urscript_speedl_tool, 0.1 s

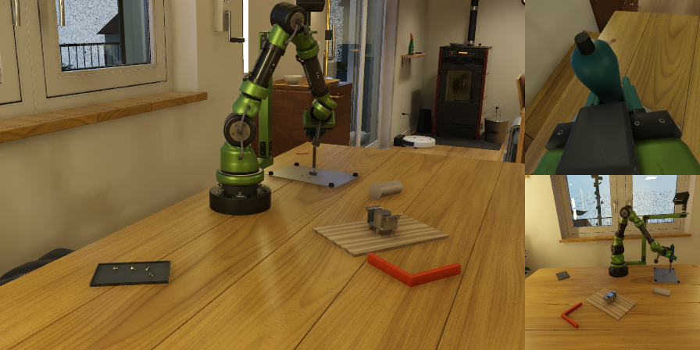R 174 341 1851, -5 53 85, 100 1 5, 35. Camera 1244, 0 26 97, 100 -1 0

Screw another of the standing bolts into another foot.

speedl(in_tool([-0.011, 0.001, 0.009, 0.00, 0.00, 0.00]), a=5)
rq_move(255)
